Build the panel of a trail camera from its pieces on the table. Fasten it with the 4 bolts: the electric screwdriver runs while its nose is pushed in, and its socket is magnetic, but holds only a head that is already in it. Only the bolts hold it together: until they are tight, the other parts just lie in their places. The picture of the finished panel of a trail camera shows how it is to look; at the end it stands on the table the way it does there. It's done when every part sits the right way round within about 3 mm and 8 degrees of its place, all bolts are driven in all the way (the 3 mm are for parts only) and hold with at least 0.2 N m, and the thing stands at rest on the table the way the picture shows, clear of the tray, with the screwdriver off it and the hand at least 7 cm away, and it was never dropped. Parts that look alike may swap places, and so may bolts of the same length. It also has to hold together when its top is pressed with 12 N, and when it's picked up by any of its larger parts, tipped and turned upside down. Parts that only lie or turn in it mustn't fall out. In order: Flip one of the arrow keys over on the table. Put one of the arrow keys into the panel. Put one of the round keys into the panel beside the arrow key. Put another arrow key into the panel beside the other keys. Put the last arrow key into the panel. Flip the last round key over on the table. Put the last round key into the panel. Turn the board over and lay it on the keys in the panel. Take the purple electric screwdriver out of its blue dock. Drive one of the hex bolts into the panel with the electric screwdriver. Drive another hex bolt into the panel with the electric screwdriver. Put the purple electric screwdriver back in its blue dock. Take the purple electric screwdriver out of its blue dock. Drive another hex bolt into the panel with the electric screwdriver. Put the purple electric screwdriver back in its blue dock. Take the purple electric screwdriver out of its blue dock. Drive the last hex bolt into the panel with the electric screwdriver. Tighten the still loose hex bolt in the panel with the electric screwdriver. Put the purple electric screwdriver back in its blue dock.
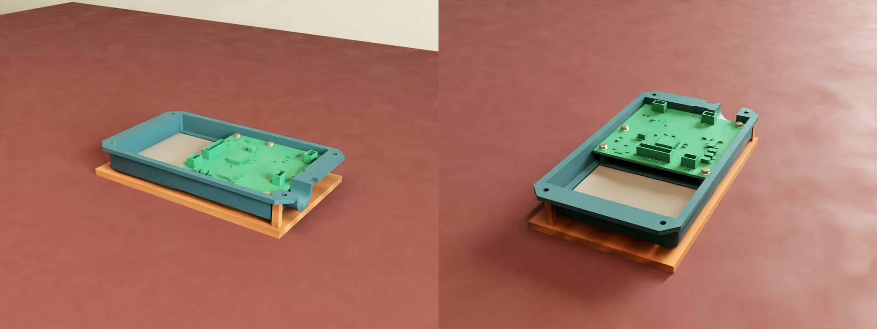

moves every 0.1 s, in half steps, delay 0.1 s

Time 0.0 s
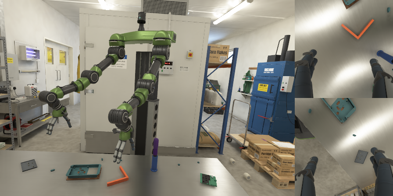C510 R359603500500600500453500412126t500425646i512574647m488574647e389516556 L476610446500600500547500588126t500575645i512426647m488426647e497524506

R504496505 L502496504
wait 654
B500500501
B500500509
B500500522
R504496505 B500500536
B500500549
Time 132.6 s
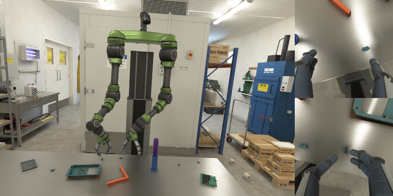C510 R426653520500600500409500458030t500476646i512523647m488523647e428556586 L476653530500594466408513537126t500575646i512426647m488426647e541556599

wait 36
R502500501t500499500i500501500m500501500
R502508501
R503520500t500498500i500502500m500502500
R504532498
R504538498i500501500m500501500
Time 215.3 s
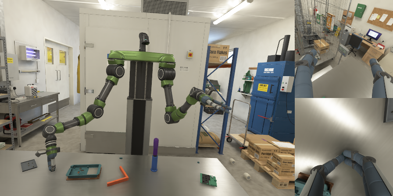C510 R356662480500600500436500577000t500493644i512507646m488507646e399584558 L606544461563529428430481431126t500575646i512426647m488426647e555591569

R499468504
R501470506
R501476506
hold
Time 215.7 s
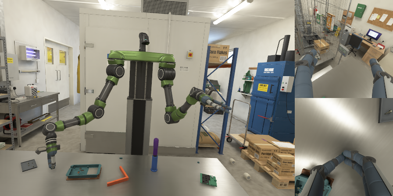C510 R356657481500600499436500577000t500492644i512507646m488507646e400586559 L606544461563529428430481431126t500575646i512426647m488426647e555591569

R500492503
hold
hold
hold
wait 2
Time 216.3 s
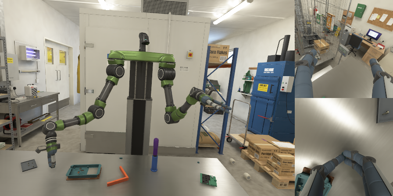C510 R355656481500600500436500577000t500492644i512507646m488507646e400586559 L606544461563529428430481431126t500575646i512426647m488426647e555591569

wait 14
R500498500499498502500
R497498500499496504500
R496496499498490509500
R492494497496486515500
R492494494494478521500
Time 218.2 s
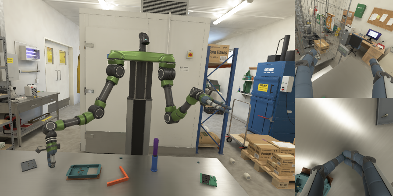C510 R355656480497600499434499575000t500492644i512507646m488507646e400586559 L606544461563529428430481431126t500575646i512426647m488426647e555591569

R489492492494474525500
R488490489491468528500
R488490486493466530500
R491488486492464531500
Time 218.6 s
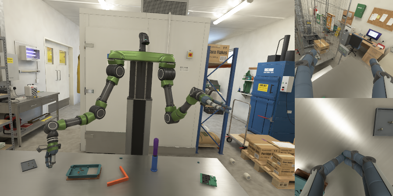C510 R353655479484598493424492564000t500492644i512507646m488507646e402587560 L606544461563529428430481431126t500575646i512426647m488426647e555591569

R491488486493464532500
R494488485494464531500
R495486484494462531500
R496486482494462531500
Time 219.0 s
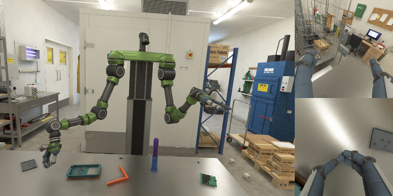C510 R351653476469594485415480548000t500492644i512507646m488507646e405588561 L606544461563529428430481431126t500575646i512426647m488426647e555591569

R496484482496462529500
R499484482496462529500
R500482480497462530500
R504482481498460529500
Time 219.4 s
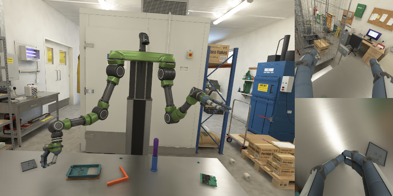C510 R350651472458587474411466530000t500492644i512507646m488507646e407589562 L606544461563529428430481431126t500575646i512426647m488426647e555591569

R507480480498460529500
R509480482498460529500
R510480480500460527500
R511480478500460527500
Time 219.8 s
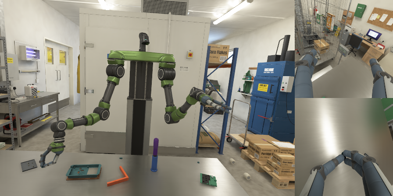C510 R351648468451579463413452510000t500492644i512507646m488507646e409590563 L606544461563529428430481431126t500575646i512426647m488426647e555591569

R514482478500460527500
R517484480500460527500
R519484482501460526500
R520484483502460527500
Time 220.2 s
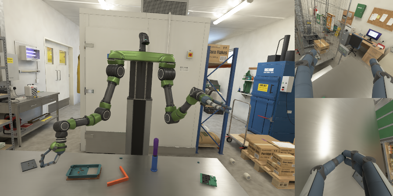C510 R353645464450571452421439491000t500492644i512507646m488507646e411591564 L606544461563529428430481431126t500575646i512426647m488426647e555591569

R523484482504460525500
R523484482504458525500
R525484484504458525500
R525486484505458524500
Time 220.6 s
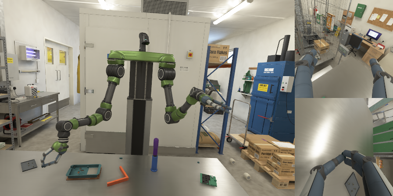C510 R357642461452565441435429473000t500492644i512507646m488507646e413591565 L606544461563529428430481431126t500575646i512426647m488426647e555591569

R529488484506460525500
R531488486506460525500
R532490487506458525500
R531492488508458523500
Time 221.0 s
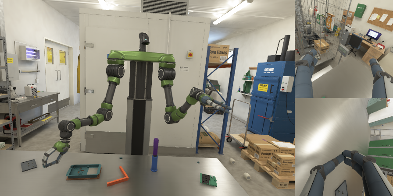C510 R361641458458561433454422458000t500492644i512507646m488507646e415592565 L606544461563529428430481431126t500575646i512426647m488426647e555591569

R534494488508458523500
R533496490509458522500
R534498491510458523500
R535498494510458523500
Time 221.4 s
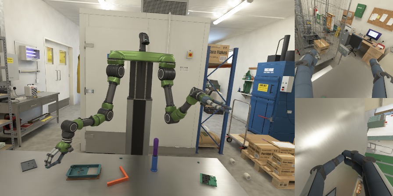C510 R367640456467559426476419446000t500492644i512507646m488507646e417592566 L606544461563529428430481431126t500575646i512426647m488426647e555591569

R536498495510458523500
R537500498512458521500
R537502498512460521500
R537502500513460522500
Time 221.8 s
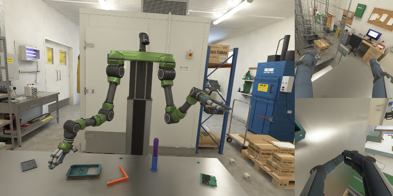C510 R373640455478560424500422438000t500492644i512507646m488507646e418593566 L606544461563529428430481431126t500575646i512426647m488426647e555591569

R537502500513460522500
R538504503514458521500
R536506505514458521500
R535508506516458519500
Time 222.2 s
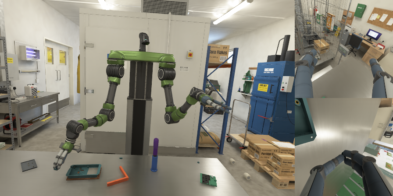C510 R380641455488564424524428435000t500492644i512507646m488507646e420593567 L606544461563529428430481431126t500575646i512426647m488426647e555591569

R536508509517460520500
R534508511517460520500
R533508512517460520500
R532510511518460519500
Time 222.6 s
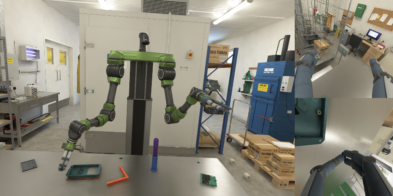C510 R385642456497570429547438437000t500492644i512507646m488507646e421593567 L606544461563529428430481431126t500575646i512426647m488426647e555591569

R529510514518460519500
R528512516520460520500
R527512518520460520500
R527512518521462518500
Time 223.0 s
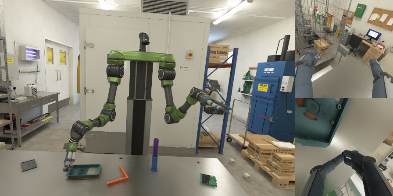C510 R391645459505578438569453445000t500492644i512507646m488507646e423593567 L606544461563529428430481431126t500575646i512426647m488426647e555591569

R526512519521462518500
R524510521523462520500
R520510523523462520500
R519510524523462520500
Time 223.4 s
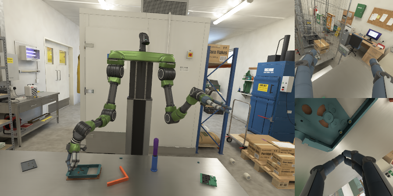C510 R395647461508585448583465455000t500492644i512507646m488507646e424593567 L606544461563529428430481431126t500575646i512426647m488426647e555591569

R519510524524462518500
R516510525526462519500
R514510525526464519500
R511508526526464519500
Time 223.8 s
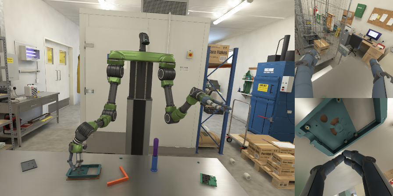C510 R398649465508592462594480471000t500492644i512507646m488507646e425593567 L606544461563529428430481431126t500575646i512426647m488426647e555591569

R510506527526464519500
R508504529527464518500
R507504528528464519500
R504502528528466519500
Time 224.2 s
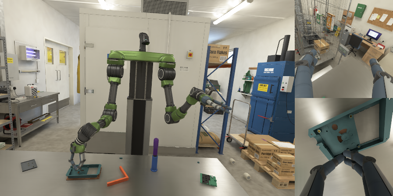C510 R399650471503598480599495491000t500492644i512507646m488507646e426593566 L606544461563529428430481431126t500575646i512426647m488426647e555591569

R502502527528468519500
R504502525525470516500
R502502521522474514500
R501500516517480510500
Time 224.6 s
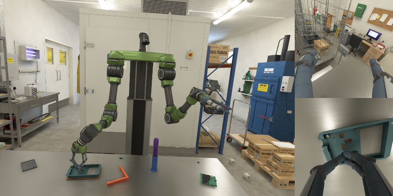C510 R400651474496600493600504507000t500492644i512507646m488507646e427593566 L606544461563529428430481431126t500575646i512426647m488426647e555591569

R500500513512488507500
R500498507506492505500
R499498504503496502500
hold
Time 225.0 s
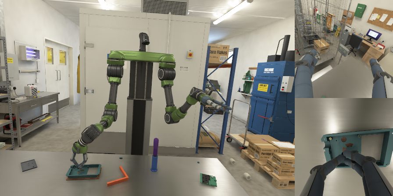C510 R400651476492600499599508515000t500492644i512507646m488507646e428593566 L606544461563529428430481431126t500575646i512426647m488426647e555591569

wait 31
R500500503
R499504502500498500500
R498510503500496500500
R499520504500490500500
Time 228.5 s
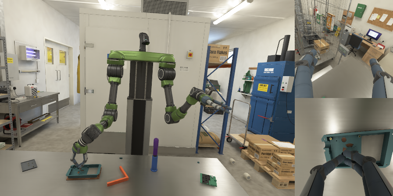C510 R400651476492600499598508515000t500492644i512507646m488507646e428593566 L606544461563529428430481431126t500575646i512426647m488426647e555591569

R498528506500486500500
R500530507500486500500
R499528504500488500500
R500522503
